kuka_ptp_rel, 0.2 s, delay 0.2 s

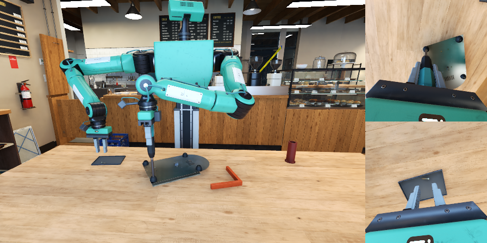R joints 70 80 -112 124 -119 59 -127, 356 -404 77, 1 0 -100, 0 -100 0, 29. L joints 60 2 -70 87 58 -105 -13, 526 -98 199, -1 1 -100, -100 -2 1, 27. Torso joints 721. Base. Camera 1146 82 431, -97 -9 -24, -9 100 -1

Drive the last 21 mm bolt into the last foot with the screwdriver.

L: PTP_REL {A1 0.01, A2 0.01, A3 0.02, A4 0.08, A5 0.01, A6 -0.06, A7 0.05}
L: GRIP(0.0)
